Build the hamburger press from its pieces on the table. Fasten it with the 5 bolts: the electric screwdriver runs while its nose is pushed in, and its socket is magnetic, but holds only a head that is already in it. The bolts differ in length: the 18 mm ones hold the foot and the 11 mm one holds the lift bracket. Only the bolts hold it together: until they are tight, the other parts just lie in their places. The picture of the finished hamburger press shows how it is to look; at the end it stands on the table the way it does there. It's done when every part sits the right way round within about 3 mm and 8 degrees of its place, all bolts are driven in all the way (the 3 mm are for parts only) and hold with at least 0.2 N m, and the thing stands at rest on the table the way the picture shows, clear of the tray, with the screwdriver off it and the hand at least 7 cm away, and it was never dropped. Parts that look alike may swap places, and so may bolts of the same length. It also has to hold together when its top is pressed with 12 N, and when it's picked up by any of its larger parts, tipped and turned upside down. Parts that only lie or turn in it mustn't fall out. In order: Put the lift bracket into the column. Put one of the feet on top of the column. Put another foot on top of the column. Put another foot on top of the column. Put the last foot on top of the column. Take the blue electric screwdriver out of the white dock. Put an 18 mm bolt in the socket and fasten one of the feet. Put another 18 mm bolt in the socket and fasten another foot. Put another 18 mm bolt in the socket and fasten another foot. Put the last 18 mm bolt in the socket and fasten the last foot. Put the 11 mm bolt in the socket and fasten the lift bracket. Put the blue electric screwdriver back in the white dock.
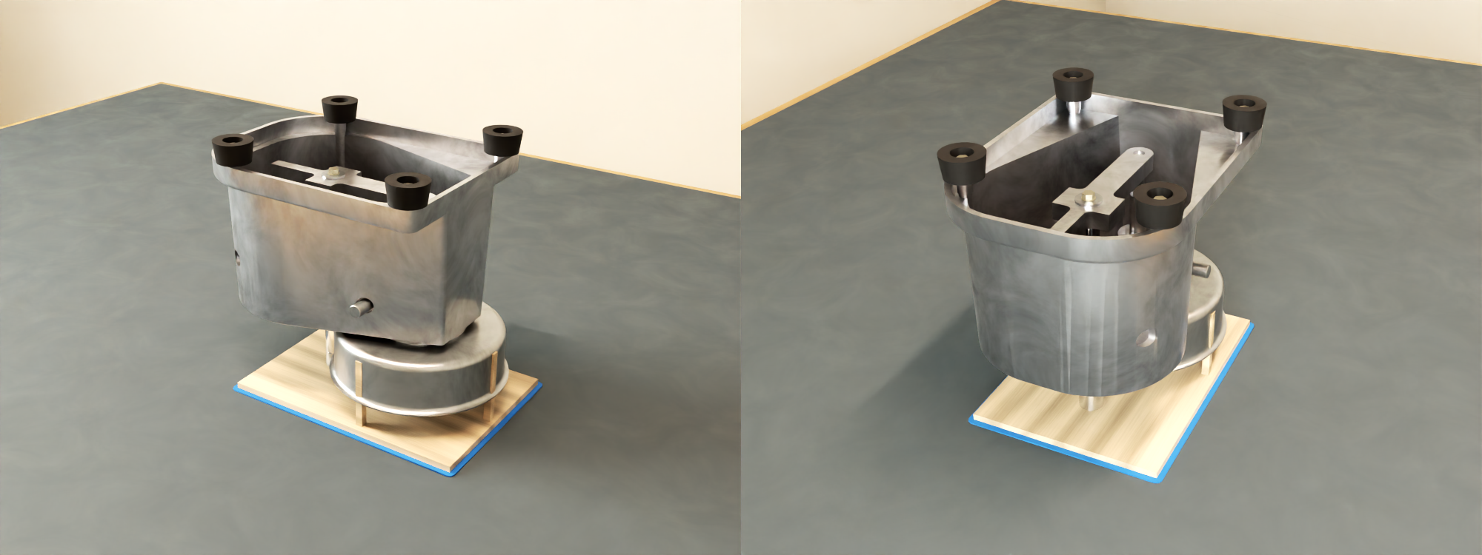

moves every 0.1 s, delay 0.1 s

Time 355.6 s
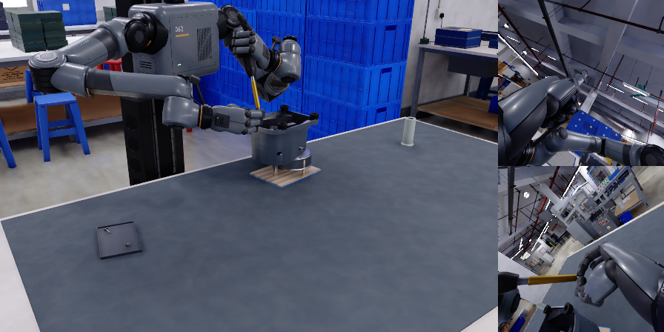C523 R503589548572514568568505427000t518538607i524552609m506544568r487541561e367562550 L479543573400492500496559581000t568405579i524467567m506470560r488471554e516601674

Rt501499500i500501500
R500500500t500498500i500502500
Rt500498500i500503500
Rt500497500i500503500
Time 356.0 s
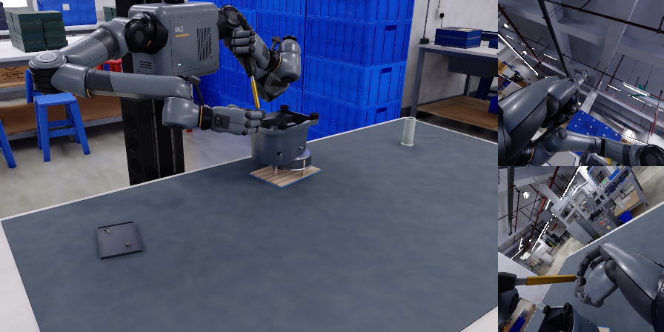C523 R503590547572514568568505427000t518537607i525554609m506544568r487541561e368563550 L479543573400492500496559581000t568405579i524467567m506470560r488471555e516601674

Rt500497500i500504500
Ri501504500m500500503r500499503
Rm500500505r500499504
Rm500500505r500499505
